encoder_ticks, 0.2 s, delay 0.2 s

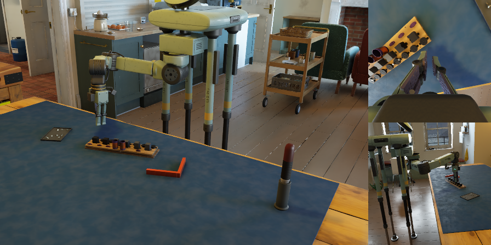R joints 80 93 -80 120 -84 96 -122, 629 -142 96, 5 0 -100, -30 -95 -1, 12. Torso joints 606. Base. Camera 1723 986 707, -79 -49 -37, -53 85 2
2955,3103,1142,3408,1092,3137,661,12,606,0,0,2048

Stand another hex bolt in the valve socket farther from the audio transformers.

3004,3113,1122,3296,1062,3131,777,12,606,0,0,2048
